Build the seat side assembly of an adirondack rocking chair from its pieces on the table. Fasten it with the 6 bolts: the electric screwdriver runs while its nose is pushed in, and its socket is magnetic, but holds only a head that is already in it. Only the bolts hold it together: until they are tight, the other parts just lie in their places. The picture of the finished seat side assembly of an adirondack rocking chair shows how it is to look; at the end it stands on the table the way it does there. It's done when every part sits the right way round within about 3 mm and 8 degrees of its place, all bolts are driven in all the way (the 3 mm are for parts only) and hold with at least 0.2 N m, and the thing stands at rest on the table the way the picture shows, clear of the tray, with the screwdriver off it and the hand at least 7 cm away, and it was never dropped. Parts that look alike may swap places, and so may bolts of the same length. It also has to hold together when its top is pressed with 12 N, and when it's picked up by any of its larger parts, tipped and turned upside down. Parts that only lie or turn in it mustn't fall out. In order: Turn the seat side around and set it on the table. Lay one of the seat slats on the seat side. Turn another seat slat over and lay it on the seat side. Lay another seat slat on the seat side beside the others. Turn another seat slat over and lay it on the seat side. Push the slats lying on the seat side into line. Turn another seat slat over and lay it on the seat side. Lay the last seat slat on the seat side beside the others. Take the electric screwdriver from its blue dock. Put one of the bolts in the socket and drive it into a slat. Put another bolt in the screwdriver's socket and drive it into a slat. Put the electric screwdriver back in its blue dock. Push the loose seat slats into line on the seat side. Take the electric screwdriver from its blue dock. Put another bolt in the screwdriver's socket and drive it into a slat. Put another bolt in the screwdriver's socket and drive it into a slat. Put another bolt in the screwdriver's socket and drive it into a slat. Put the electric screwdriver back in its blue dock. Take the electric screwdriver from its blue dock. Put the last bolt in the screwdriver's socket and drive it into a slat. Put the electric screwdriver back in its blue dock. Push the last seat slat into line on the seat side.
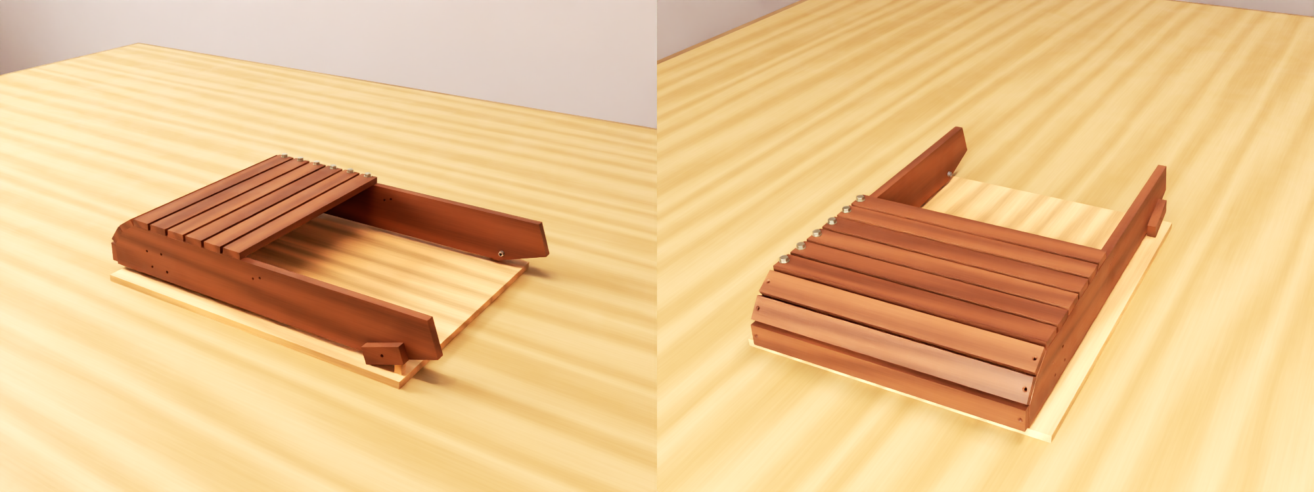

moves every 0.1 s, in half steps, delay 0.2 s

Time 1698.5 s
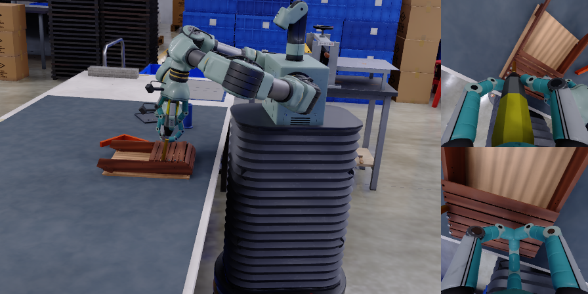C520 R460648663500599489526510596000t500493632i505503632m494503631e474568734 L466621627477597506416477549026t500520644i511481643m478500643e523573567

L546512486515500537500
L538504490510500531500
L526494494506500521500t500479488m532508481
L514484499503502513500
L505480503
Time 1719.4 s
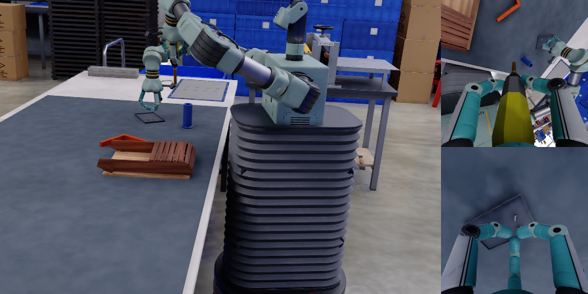C520 R430656790500600501449501414004t500489630i508505630m492505629e495580813 L462578693497587549417470548027t500520644i510480643m478501643e496556609

R504542499
R503532497
R502520499
R502512499
hold
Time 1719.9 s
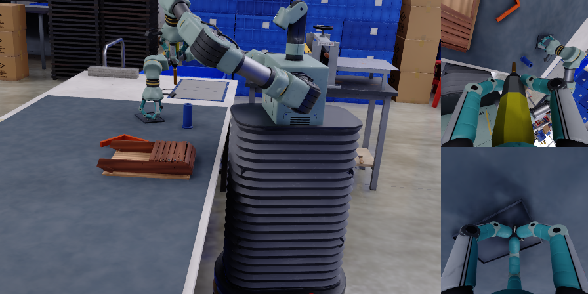C520 R431665790500600501449501414011t500486633i511507633m488507632e494585813 L462578693497587549417470548027t500520644i510480643m478501643e496556609

hold
Ri501501500
Ri500501500
Rt500503499i496498498m504498498
Rt500506497i492495495m508496495
Rt500508495i490494493m510494493
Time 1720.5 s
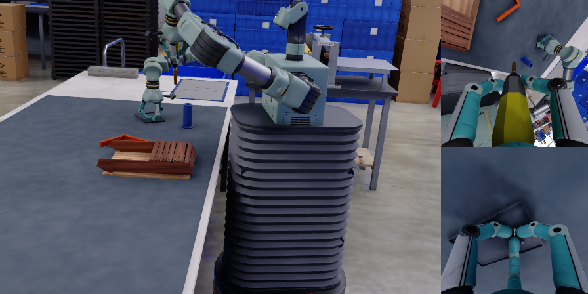C520 R431666790500600500449500414011t500487632i512507632m488507632e494585813 L462578693497587549417470548027t500520644i510480643m478501643e496556609

Ri492495494m508495494
R503498497t500503499i494497497m505498497
Rt500500501i498500500m501500501
Ri499500500m500500501
hold
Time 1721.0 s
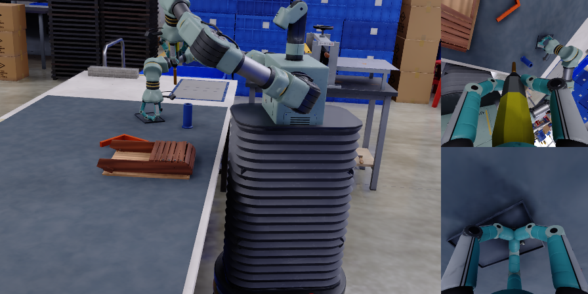C520 R431667790500600500449500414000t500491630i507503630m493503629e494585813 L462578693497587549417470548027t500520644i510480643m478501643e496556609

Rt500501500i498499499m501500500
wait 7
Lt501482490
Lt501482490
Lt501482490
Lt501482490
Ri497499499 Lt501482490
Lt501482490
Lt501482490
